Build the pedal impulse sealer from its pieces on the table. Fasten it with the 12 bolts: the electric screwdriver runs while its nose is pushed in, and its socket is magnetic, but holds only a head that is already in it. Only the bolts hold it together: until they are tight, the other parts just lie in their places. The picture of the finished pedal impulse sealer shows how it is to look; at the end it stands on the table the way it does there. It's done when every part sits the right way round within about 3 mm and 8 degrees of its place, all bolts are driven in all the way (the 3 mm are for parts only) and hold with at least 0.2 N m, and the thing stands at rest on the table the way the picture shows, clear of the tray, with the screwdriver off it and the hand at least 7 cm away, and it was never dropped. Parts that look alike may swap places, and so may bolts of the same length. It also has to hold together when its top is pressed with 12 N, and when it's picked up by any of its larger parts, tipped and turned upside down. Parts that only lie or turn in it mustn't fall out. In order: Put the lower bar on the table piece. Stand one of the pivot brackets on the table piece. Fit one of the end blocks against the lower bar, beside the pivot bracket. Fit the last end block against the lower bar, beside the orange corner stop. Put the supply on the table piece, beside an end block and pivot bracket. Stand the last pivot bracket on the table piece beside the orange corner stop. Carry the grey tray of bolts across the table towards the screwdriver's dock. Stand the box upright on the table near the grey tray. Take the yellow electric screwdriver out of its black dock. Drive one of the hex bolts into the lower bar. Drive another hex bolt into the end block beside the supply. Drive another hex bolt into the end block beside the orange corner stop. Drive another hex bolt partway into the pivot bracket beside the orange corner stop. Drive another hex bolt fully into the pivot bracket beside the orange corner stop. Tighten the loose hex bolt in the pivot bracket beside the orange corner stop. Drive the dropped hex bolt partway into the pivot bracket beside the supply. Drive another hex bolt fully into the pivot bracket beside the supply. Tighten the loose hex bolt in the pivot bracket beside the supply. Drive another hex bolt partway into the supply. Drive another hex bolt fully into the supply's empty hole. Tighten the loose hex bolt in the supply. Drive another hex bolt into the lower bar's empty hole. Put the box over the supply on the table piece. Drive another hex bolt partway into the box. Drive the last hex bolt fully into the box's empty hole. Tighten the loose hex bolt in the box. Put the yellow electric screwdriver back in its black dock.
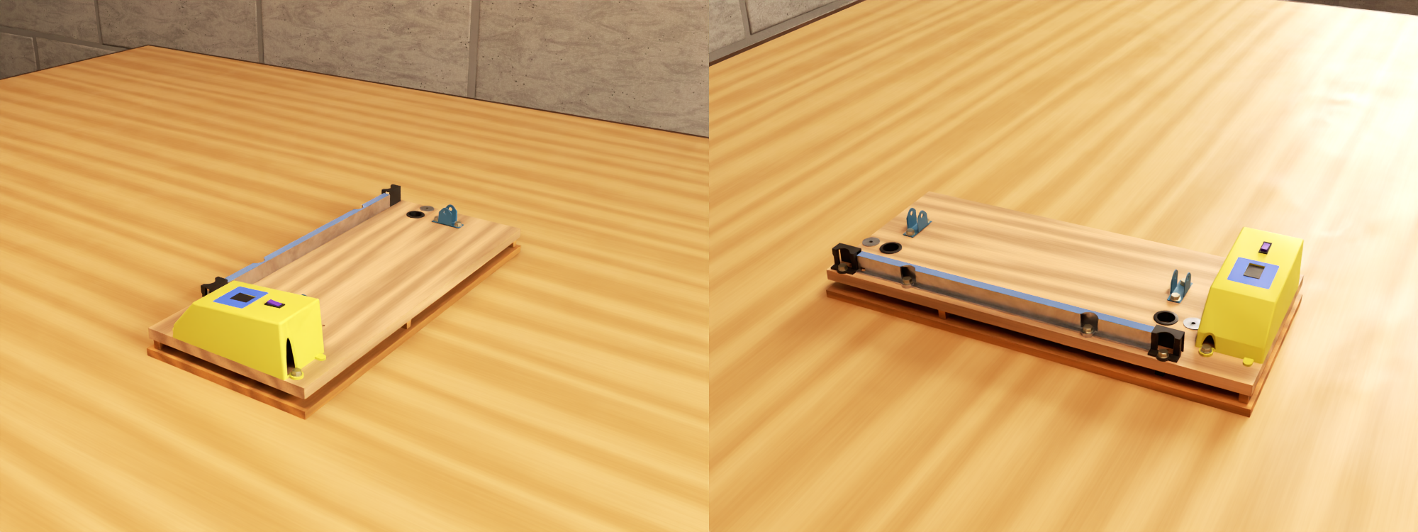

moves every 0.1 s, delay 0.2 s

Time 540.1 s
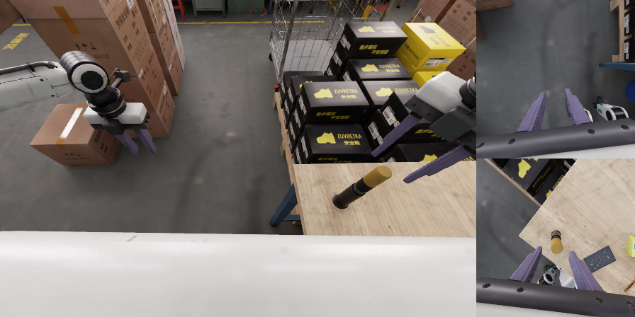C559 R582585297499600500553500415064e626492242 L428622331502600500600498499044e380539276

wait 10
R500501500
R501503500
R501507501
R502513501
R503519501
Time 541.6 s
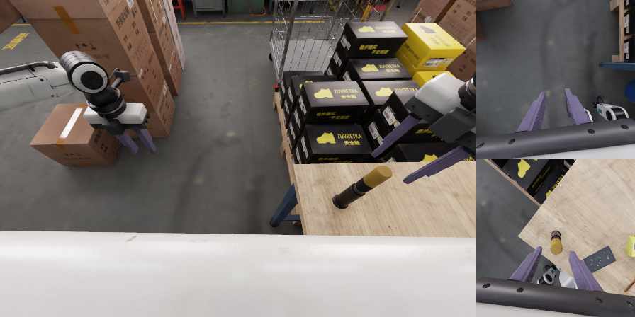C559 R583586297499600499553500416064e626492242 L428622331502600500600498499044e380539276

R501526500
R500531500
R500533500
R500532500
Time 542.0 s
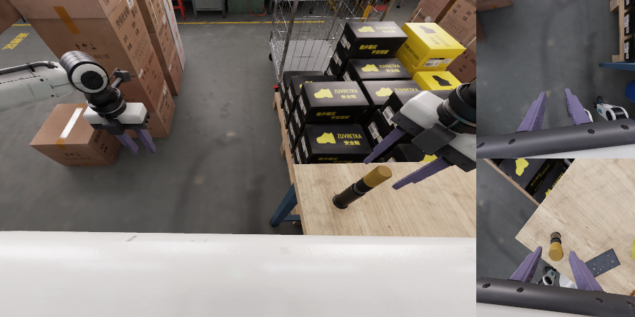C559 R583595297499600499553500415064e626494246 L428622331502600500600498499044e380539276

R500528500
R500522501
R501514501
R501507500
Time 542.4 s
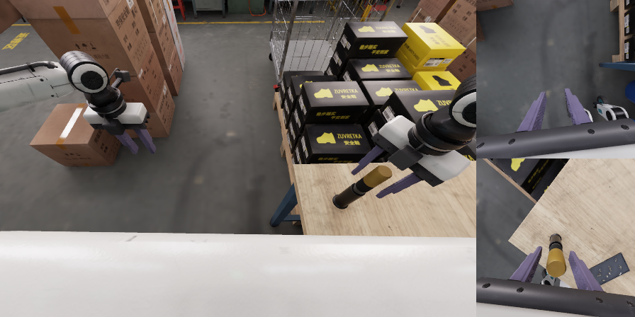C559 R583609297499600499553500416064e625497254 L428622331502600500600498499044e380539276

R500503500
hold
hold
R500500500500500500460
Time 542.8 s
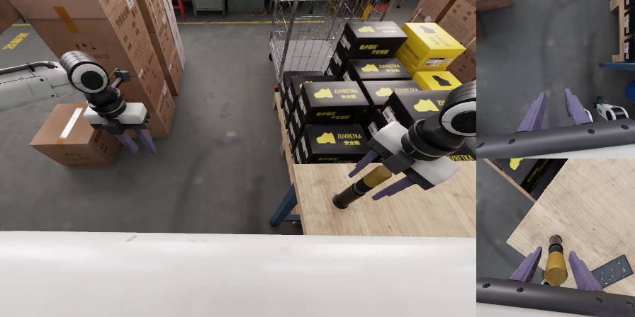C559 R583612297499600499553500415064e625499256 L428622331502600500600498499044e380539276

R500500500500500500460
R500500500500500500460
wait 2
R500500500500500500460
R500500501500500500490
R500500500500500500490
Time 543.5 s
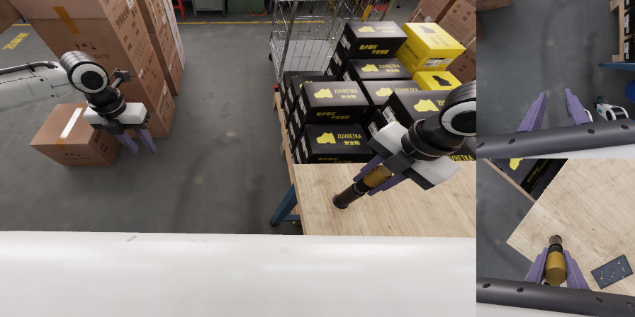C559 R584612297499600499553500415034e625499256 L428622331502600500600498499044e380539276

R500500500501500500490
hold
hold
hold
hold
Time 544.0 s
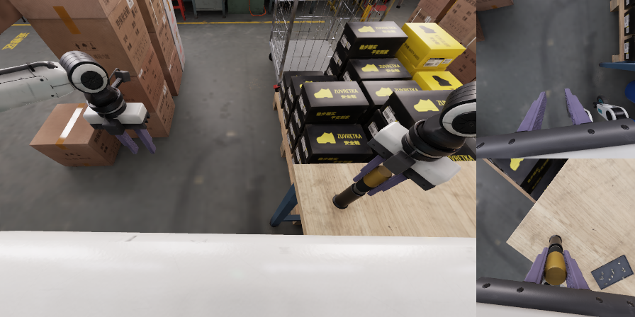C559 R584612297499600500553500415034e625499256 L428622331502600500600498499044e380539276

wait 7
R500498501
R500496500
R500490500
R499484500
R499475500
R500467500
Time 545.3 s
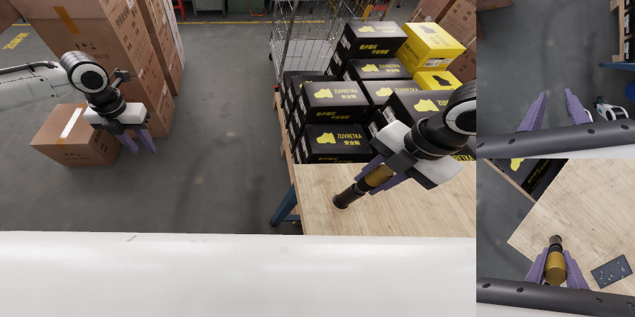C559 R584610297499600500553500415034e625498254 L428622331502600500600498499044e380539276

R500463500
R500462500
R500462500
R500463500
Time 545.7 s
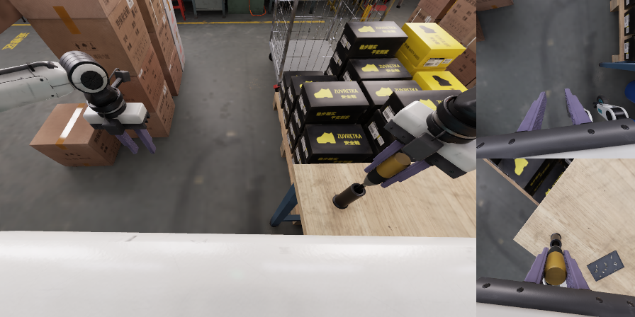C559 R583597297499600500553501415034e626495247 L428622331502600500600498499044e380539276

R500470500
R500479500
R500488500
hold
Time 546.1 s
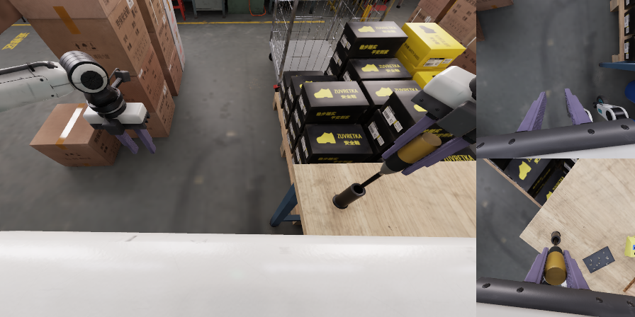C559 R583581297499600500553501415034e626492240 L428622331502600500600498499044e380539276

hold
hold
hold
hold
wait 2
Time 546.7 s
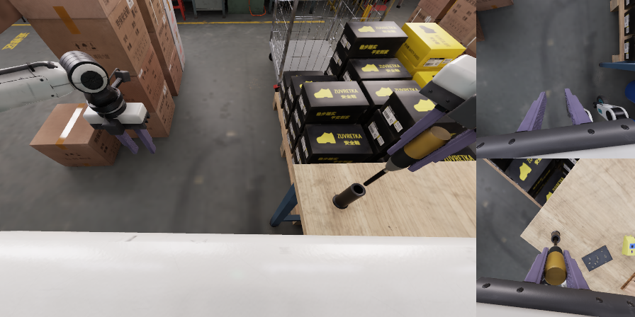C559 R583578297499600500553500415034e626491239 L428622331502600500600498499044e380539276

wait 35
B499500499
R501499499 L502500501 B495500493
R505499495500501500500 L507500504500502500500 B488500482
R510499489500503500500 L514499507500504500500 B480501470
R514498485500505500500 L520498510500504500500 B471501458
R514498484500505500500 L522499511501505500500 B464501447
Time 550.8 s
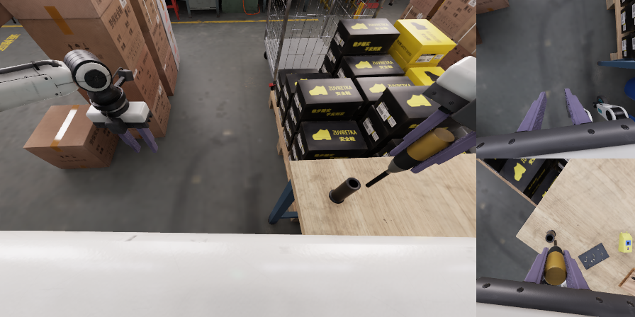C559 R585578296499600500552500415034e626492240 L430622332502600499600498497044e380539276

R514499484500505500500e506509477 L521500509501505500500 B458502439
R513499485500504500500e501501479 L519499508500504500500 B454503433
R509498488500503499500e497495484 L515499507500503500500 B452504429
R506498491500503499500e495490489 L511500505501503500500 B451504426
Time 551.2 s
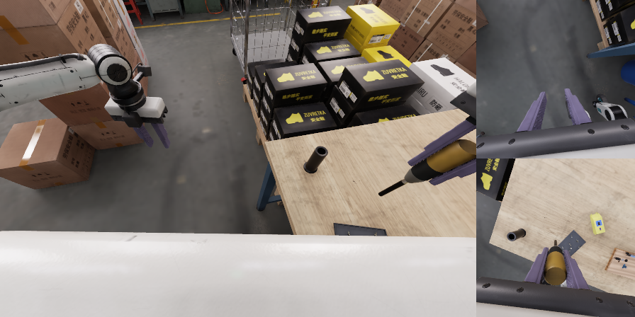C559 R591578289498600500545501411034e630497234 L439622337502600499599498490044e385540283

R504499494e494489493 L507500503 B451503426
B452503429
R499499501e495492503 L498500500 B455503434
R495498505500499499500 L492501498500499500500 B460502441
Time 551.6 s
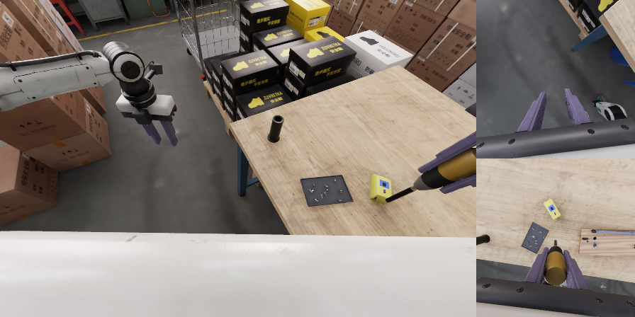C559 R594579286499600500543501410034e628494228 L444622339502600499599498487044e389541288

R492498508499497499500 L487501496500497500500 B466502449
R490499511499496500500 L485501494500496500500 B473501460
R488500513500496500500 L482501492500496500500 B481501471
R487499516500496500500e497499520 L479501490500496500500 B490500484
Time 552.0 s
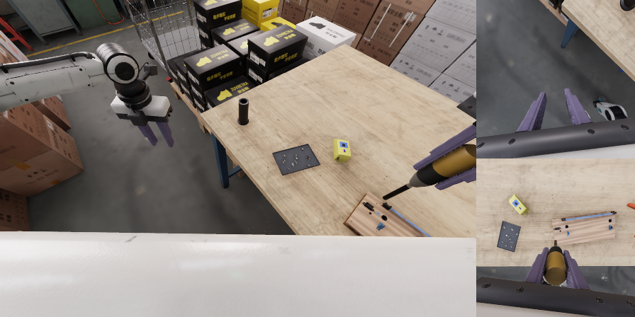C559 R592578289499600499545500411034e627492229 L440622338502600500599498490044e388541286

R485499517500495500500 L478501489500495499500
R486499516500495501500 L480501490500495499500
R489499511500497501500e498499515 L485500492499497500500
R494499505 L492500494
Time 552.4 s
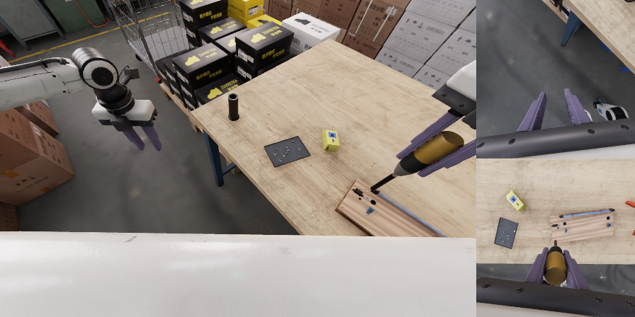C559 R586578295499600499552500414034e626490234 L431621333502600500600498497044e383540279

R499499501501499500500 L498500497500499500500
R500499500
R499499500
Re502503501
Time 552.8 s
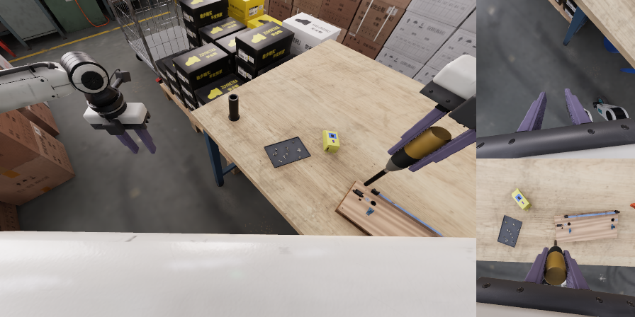C559 R584578297499600500554500416034e625490239 L428622331502600500600498499044e380540276

hold
L499500500
L500500500
R500499499 L501500500 B501500497
